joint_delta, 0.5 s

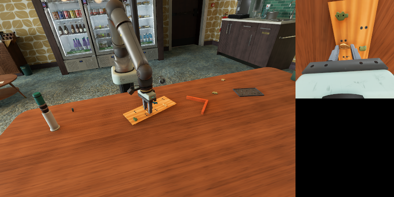R joints 3 42 15 103 -17 37 -90, 556 74 36, 0 0 -100, -93 -36 0, 37. Torso joints 474. Base. Camera 1217 -42 522, -84 15 -53, 23 97 -8

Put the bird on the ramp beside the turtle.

R510513499493495495487497
